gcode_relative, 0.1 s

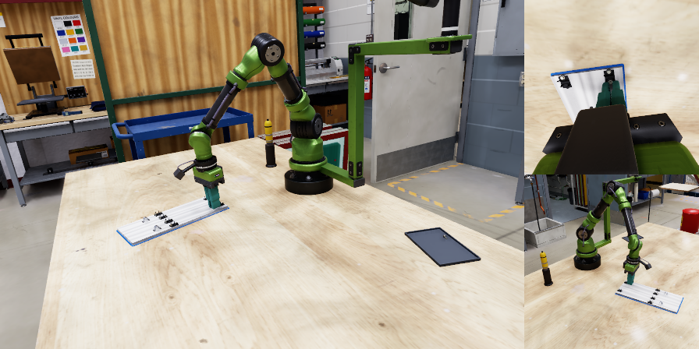R 348 -3 24, -7 -3 -100, -29 96 -1, 6. Camera 621 1013 473, -38 -86 -33, -90 43 -8

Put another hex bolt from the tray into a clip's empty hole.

G91 G1 X0.0 Y0.0 Z0.0 A0.0 B0.0 C0.0 S21.2
